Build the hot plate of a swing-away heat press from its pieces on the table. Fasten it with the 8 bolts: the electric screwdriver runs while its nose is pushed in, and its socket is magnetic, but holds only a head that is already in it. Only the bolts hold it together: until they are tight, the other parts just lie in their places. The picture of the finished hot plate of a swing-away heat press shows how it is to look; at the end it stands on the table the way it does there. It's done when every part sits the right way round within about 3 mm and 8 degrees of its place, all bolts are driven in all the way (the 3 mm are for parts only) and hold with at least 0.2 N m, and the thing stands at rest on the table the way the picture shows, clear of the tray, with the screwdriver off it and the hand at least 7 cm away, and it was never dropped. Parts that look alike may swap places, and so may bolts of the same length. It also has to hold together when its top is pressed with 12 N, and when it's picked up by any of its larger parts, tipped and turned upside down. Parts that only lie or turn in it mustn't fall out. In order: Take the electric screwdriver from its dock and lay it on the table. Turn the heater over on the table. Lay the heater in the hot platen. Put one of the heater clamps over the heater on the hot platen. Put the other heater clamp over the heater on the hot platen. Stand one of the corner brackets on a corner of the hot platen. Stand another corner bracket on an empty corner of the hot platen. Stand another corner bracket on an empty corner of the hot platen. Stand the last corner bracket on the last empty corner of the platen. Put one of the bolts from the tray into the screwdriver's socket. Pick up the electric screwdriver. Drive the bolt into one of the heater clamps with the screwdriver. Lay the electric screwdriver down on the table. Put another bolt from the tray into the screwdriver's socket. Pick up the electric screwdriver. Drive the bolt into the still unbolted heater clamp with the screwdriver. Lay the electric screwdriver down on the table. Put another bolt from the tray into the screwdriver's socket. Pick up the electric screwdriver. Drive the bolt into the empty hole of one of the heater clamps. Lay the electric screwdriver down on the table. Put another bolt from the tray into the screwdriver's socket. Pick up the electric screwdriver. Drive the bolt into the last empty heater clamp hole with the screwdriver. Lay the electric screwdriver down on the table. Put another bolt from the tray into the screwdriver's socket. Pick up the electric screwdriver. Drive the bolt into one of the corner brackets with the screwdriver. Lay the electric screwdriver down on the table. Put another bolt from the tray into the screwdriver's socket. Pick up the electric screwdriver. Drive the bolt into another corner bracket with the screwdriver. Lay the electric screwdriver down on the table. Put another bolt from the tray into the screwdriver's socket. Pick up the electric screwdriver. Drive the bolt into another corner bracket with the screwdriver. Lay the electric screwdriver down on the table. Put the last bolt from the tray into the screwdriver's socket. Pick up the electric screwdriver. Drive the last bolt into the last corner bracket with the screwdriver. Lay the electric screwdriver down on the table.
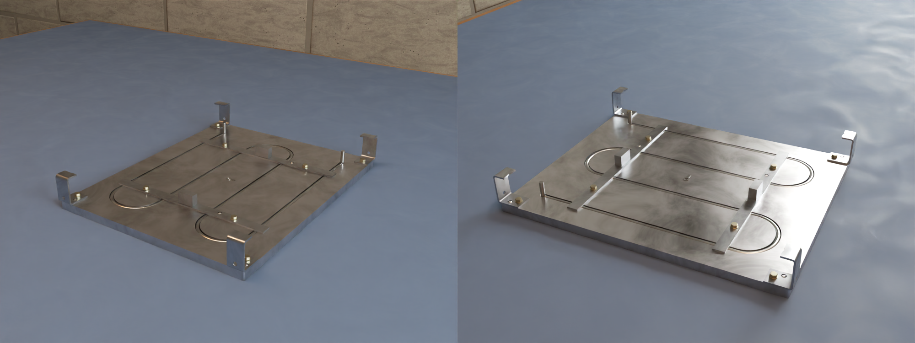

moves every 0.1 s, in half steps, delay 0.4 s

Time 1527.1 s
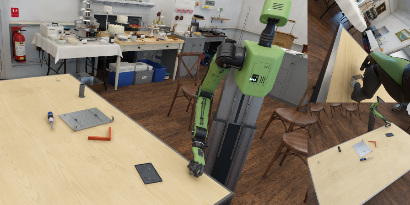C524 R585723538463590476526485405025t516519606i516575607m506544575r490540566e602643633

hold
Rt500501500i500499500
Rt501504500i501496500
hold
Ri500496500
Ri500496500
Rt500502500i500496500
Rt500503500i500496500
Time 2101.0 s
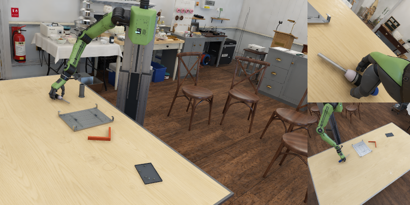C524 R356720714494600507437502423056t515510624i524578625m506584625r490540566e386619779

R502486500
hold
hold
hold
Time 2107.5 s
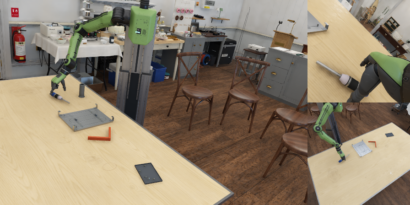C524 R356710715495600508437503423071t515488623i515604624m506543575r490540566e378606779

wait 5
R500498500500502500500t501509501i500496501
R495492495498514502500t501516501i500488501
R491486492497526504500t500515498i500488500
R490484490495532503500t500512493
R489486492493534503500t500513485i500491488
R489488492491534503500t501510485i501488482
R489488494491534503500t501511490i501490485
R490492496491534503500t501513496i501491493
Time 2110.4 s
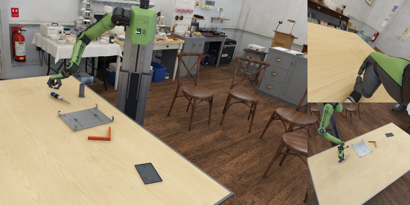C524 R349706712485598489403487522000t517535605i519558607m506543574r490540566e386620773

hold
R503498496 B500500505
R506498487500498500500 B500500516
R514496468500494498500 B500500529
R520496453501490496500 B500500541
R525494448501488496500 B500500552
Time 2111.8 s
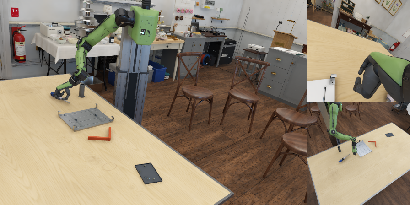C524 R380704664494599486401492486003t518534606i518560608m506543574r490540566e394626740

R490500509498502502500 B500500569
R482502511498504502500 B500500561
R473502516498506502500 B500500551
R464504518497508504500 B500500541
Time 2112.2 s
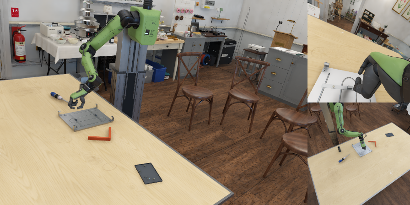C524 R411704638498599486408493461003t518534606i518560608m506543574r490540566e406628717

R458504519497510504500 B500500529
R454506522495510503500 B500500516
R449506526495510503500 B501500505
R451504524495510503500 B506500500
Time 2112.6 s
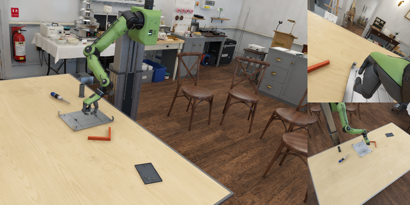C524 R433704628500599485415492447003t518534606i518560608m506543574r490540566e415626703

R462504518497508504500 B513500499
R482504509 B522500499
R496502499500502502500 B529500499
B537500499
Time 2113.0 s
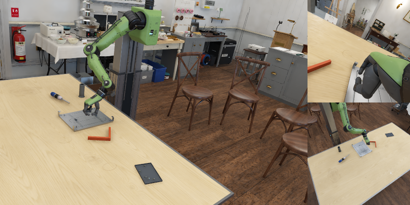C524 R432705629498598482415489449003t518534606i518560608m506543574r490540566e415623701

B543500499
R500500502 B550500499
B555500499
R504500499 B560500499
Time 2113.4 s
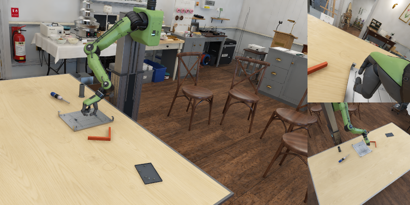C524 R432706626496598481413487452003t518534606i518560608m506543574r490540566e418621696

B565500500
B569500500
R500502500 B571500499
B573500499
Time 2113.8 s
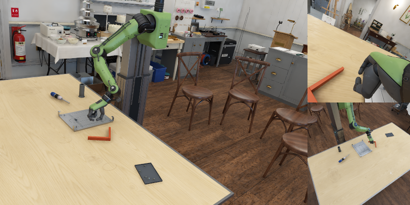C524 R445705612496598481413487453003t518534606i518560608m506543574r490540566e432621682

R498500502 B575500499
B575500499
B575500499
B574500499
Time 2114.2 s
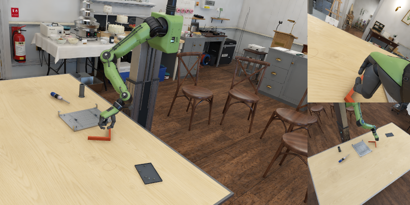C524 R465706592495598482413487453003t518534606i518560608m506543574r490540566e452621662

B572500499
B569500499
B565500499
B561500499
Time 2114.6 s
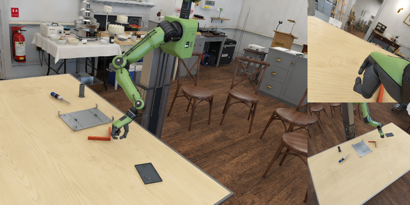C524 R486706570495598481413487453003t518534606i518560608m506543574r490540566e473621640

B556500499
B550500499
B543500499
B537500499
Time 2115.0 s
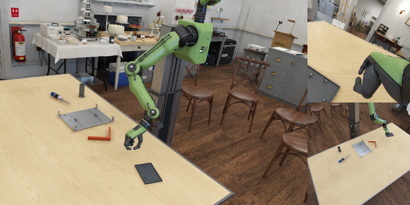C524 R506706549495598482413487453003t518534606i518560608m506543574r490540566e493621619

R500498502 B530500500
R502500500 B522500500
B515500500
hold
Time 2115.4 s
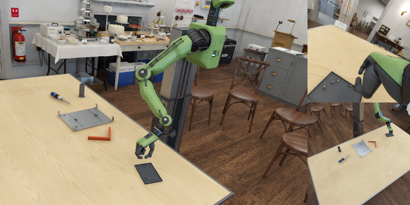C524 R520706533495598482412487453003t518534606i518560608m506543574r490540566e507621604

hold
hold
hold
hold
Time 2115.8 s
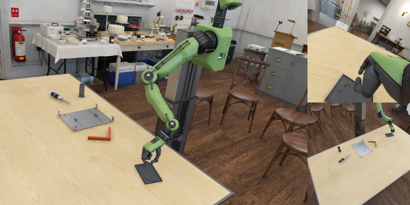C524 R527706526495598482412487454003t518534606i518560608m506543574r490540566e515621597

hold
hold
hold
hold
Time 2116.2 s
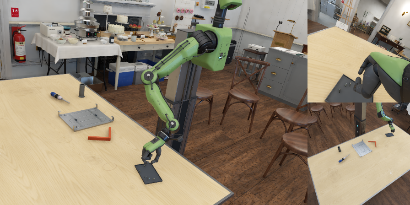C524 R527706526495598482412487454003t518534606i518560608m506543574r490540566e515621596

hold
hold
R500500500500500500500
hold
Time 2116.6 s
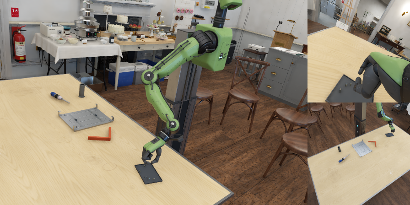C524 R527706526495598482412487454003t518534606i518560608m506543574r490540566e515621596

hold
hold
hold
hold
hold
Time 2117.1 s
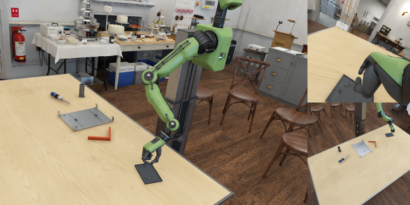C524 R527706526495598482412487454003t518534606i518560608m506543574r490540566e515621596

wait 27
R498508498502500500500
R497520495506500501500
R495536493510500502500
R497546491512498500500
R499548494512498500500
R502542498512498500500
R504534503510498500500
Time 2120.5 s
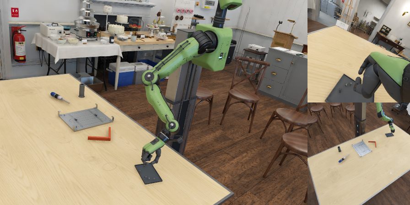C524 R527708526495598483412488453003t518534606i518560608m506543574r490540566e516623596

R506526503508498499500
R506520501506498499500
R506514501504498499500
R504508501
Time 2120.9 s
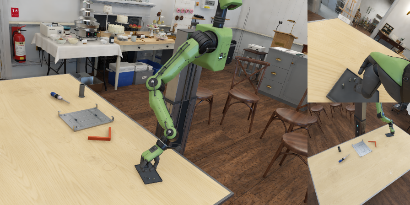C524 R527717525495600492413491451003t518534606i518560608m506543574r490540566e524630596

hold
R500500500
hold
hold
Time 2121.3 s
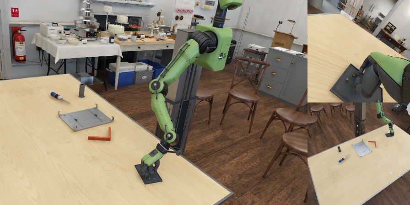C524 R528722525495600496414494450003t518534606i518560608m506543574r490540566e528632595

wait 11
R500500498
R501502494
R502504490500502500500
R504508489502504500500
R504510490502506500500
R503512492502506498500
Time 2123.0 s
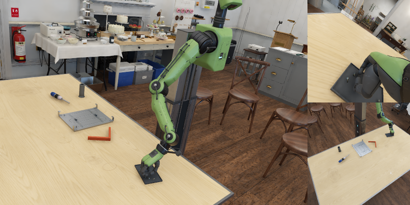C524 R528722525496600497414494450003t518534606i518560608m506543574r490540566e528633595

R502508498
hold
R500500502
Ri500501500
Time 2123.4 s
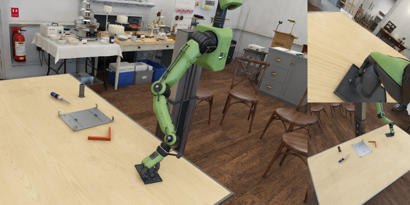C524 R528724523496600498413495452003t518534606i518560608m506543574r490540566e532634593

hold
hold
hold
R500498500
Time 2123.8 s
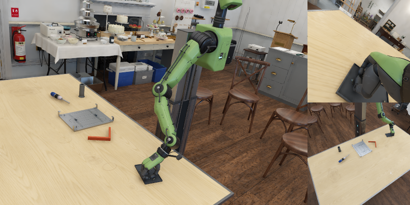C524 R529725523496600498412496453003t518534606i518560608m506543574r490540566e533635592

R500498500500500500500
hold
hold
R500498500
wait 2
Rt500504500i501496500
R500500500t500505500i501495500
Ri500495500
Ri500495500
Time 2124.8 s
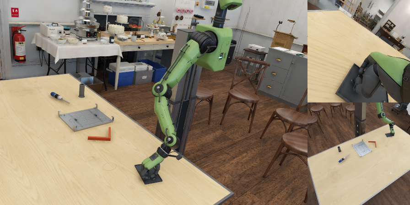C524 R529725522496600498412495453004t518534606i518560608m506543574r490540566e533635592

Rt500496500i500495500
Rt500498499i500499499r500500499
Rt500503498i500497498m500500497r500500497
hold
